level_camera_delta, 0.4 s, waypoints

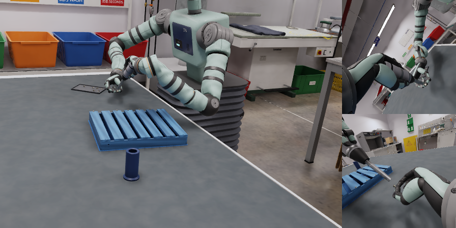R -196 510 1597, 48 51 -72, -82 -5 -57, 0, tips 15 35 90, 16 44 92, 6 37 57. L -143 392 1529, -43 75 51, 36 66 -66, 26, tips 13 -18 104, 20 -55 105, 6 -57 105. Base. Camera 567, 3 35 94, 100 -9 0

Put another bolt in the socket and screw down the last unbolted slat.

R499499501504499503500t500502499i500498499m500500501 L500500500501500499485t502475492i499513496m499511496 B500500500
